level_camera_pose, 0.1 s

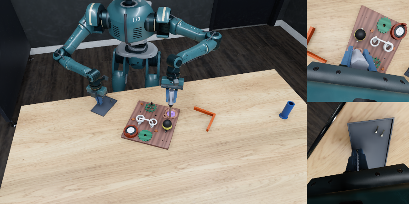R -336 1025 1005, 0 100 0, 94 0 -35, 6. L 87 873 868, -5 94 -33, -99 0 15, 28. Base. Camera 1044, 0 72 70, 100 1 0
R416756501500600500594500465006 L522718467495594467401500515028 B500500500

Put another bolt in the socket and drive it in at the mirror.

R416756501499600500594501465004 L522719467495594467401500515000
